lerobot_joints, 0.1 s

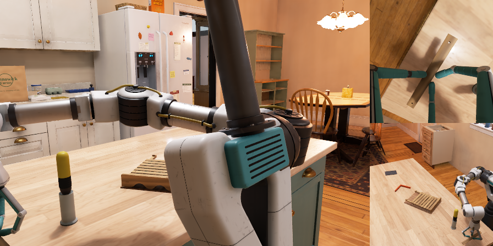R joints 115 -15 -99 53 -76 87 -28, 574 267 36, 0 0 -100, 7 -100 0, 22, tips 0 -19 167, 14 9 166, -14 9 166. Torso joints 162. Base. Camera -175 382 446, 69 -69 -20, -71 -70 -1
{"j1.pos": 114.5, "j2.pos": -14.6, "j3.pos": -98.7, "j4.pos": 52.7, "j5.pos": -76.2, "j6.pos": 86.7, "j7.pos": -27.7, "grip.pos": 12, "thumb_x.pos": 0.0, "thumb_y.pos": -18.9, "thumb_z.pos": 166.7, "index_x.pos": 13.8, "index_y.pos": 9.1, "index_z.pos": 166.1, "middle_x.pos": -13.6, "middle_y.pos": 9.2, "middle_z.pos": 165.8, "t1.pos": 161.8, "forward.pos": 0.0, "left.pos": 0.0, "turn_left.pos": 0.0}

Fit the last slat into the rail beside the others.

{"j1.pos": 119.0, "j2.pos": -15.3, "j3.pos": -95.8, "j4.pos": 50.0, "j5.pos": -73.8, "j6.pos": 91.4, "j7.pos": -28.9, "grip.pos": 4, "thumb_x.pos": 0.0, "thumb_y.pos": -15.6, "thumb_z.pos": 165.2, "index_x.pos": 13.0, "index_y.pos": 6.7, "index_z.pos": 165.0, "middle_x.pos": -12.5, "middle_y.pos": 7.5, "middle_z.pos": 165.2, "t1.pos": 161.9, "forward.pos": -0.1, "left.pos": 0.0, "turn_left.pos": 0.0}
